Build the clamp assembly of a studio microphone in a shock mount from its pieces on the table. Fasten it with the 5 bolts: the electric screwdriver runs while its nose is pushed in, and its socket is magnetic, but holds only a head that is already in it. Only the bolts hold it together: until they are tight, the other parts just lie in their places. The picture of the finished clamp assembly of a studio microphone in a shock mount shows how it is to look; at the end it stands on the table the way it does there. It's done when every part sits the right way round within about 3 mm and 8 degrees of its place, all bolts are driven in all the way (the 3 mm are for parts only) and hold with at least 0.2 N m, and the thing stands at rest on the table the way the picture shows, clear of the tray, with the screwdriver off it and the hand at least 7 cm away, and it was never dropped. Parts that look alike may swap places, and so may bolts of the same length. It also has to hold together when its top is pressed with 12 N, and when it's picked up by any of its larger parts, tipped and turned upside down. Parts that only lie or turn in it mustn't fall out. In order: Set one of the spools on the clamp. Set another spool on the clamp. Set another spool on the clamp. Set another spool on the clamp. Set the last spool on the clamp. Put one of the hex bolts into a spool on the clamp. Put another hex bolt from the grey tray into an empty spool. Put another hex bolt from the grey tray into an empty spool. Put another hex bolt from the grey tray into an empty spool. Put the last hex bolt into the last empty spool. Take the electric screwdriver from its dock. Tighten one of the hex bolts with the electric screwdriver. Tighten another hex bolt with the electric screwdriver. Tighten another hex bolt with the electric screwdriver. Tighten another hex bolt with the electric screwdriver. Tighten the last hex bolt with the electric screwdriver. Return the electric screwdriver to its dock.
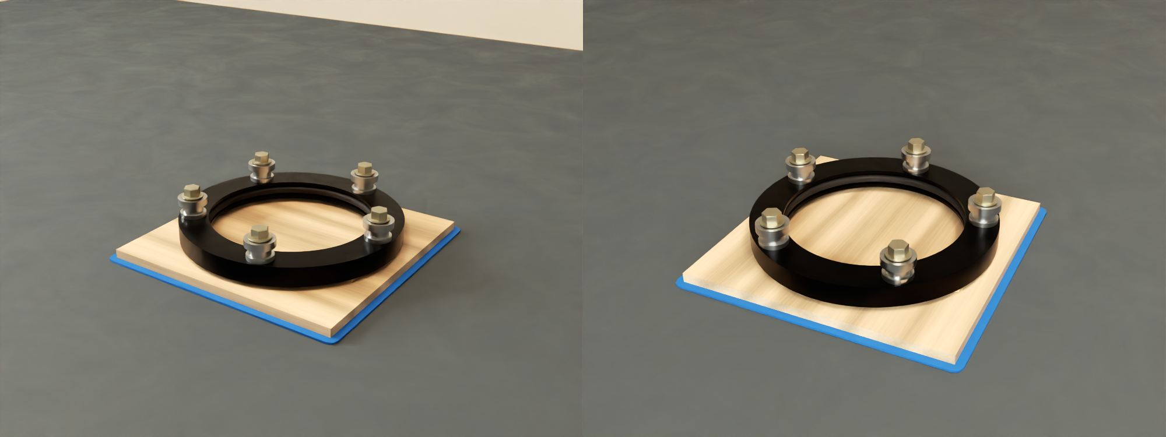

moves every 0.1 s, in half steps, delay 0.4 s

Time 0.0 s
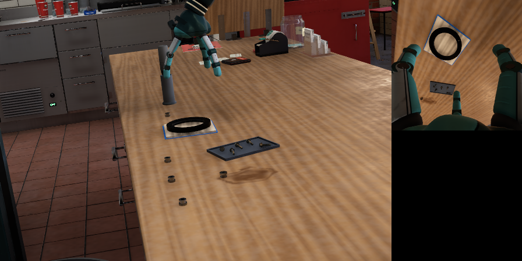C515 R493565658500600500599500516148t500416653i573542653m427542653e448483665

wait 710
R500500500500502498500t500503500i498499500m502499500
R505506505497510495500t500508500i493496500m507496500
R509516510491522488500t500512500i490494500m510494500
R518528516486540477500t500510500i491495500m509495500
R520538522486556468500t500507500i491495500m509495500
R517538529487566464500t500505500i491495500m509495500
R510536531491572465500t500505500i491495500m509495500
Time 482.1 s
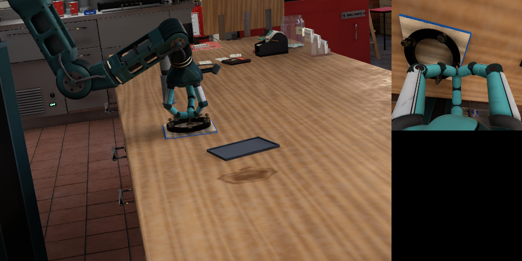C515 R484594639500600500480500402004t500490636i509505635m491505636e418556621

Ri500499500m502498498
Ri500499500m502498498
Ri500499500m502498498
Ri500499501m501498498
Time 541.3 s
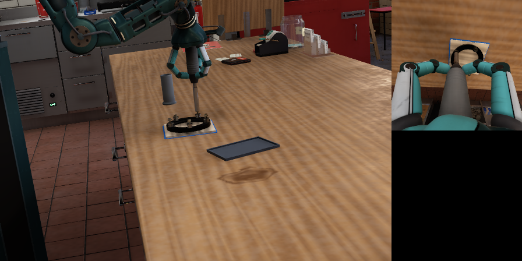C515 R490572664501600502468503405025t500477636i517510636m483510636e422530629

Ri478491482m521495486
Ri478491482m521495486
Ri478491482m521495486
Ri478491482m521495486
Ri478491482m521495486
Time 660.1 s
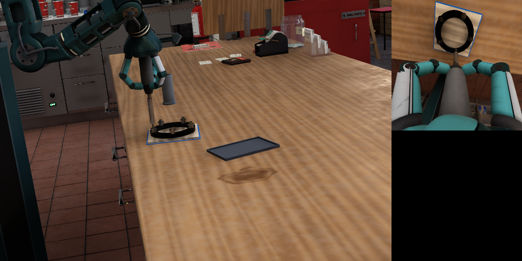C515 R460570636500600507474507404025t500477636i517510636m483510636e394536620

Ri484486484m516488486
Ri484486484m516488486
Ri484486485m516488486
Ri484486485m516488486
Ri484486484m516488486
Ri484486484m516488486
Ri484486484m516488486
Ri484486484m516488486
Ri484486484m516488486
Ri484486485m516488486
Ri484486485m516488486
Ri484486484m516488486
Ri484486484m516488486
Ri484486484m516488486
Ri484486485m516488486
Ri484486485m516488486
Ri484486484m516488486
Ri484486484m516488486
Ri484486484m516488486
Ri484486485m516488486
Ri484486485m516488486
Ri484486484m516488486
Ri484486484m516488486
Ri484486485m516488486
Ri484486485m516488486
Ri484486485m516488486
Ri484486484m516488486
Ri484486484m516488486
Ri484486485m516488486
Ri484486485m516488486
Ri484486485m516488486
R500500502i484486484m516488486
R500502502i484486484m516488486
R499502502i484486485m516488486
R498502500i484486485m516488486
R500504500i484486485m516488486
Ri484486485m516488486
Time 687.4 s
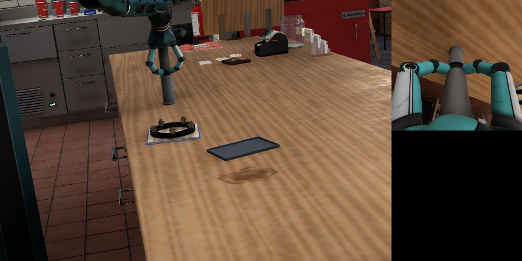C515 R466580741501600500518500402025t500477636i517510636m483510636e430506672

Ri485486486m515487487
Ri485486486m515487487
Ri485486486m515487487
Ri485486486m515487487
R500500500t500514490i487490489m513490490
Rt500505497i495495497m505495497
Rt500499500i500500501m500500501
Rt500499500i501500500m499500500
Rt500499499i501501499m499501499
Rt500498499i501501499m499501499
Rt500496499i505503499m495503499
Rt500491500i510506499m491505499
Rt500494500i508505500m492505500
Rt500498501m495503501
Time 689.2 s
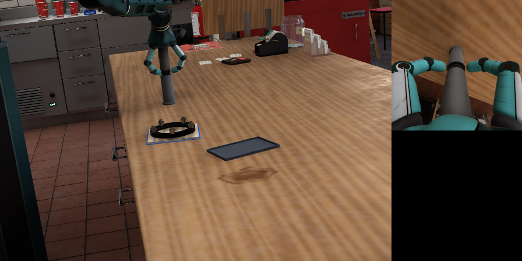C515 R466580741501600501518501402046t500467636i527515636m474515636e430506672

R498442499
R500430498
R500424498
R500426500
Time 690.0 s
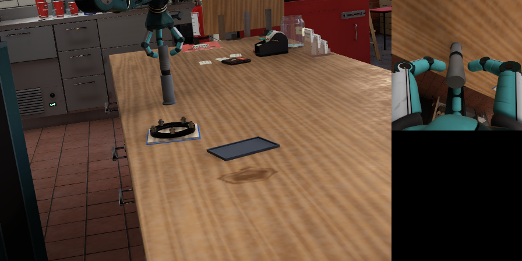C515 R465563741501600501518501402047t500468637i528516637m472516637e428509670

hold
hold
R500500500
hold
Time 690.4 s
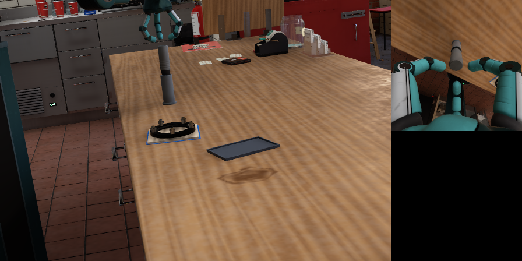C515 R466552741501600501518501402047t500468637i528516637m472516637e429507672

hold
hold
hold
hold
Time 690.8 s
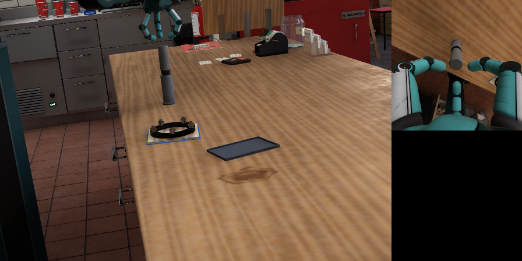C515 R466551741501600501518500402047t500468637i528516637m472516637e429507672

hold
hold
hold
hold
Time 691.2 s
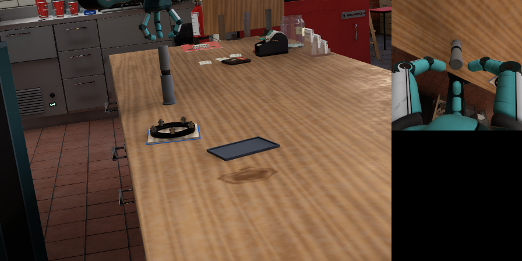C515 R466551741501600501518500402047t500468637i528516637m472516637e429507672

done
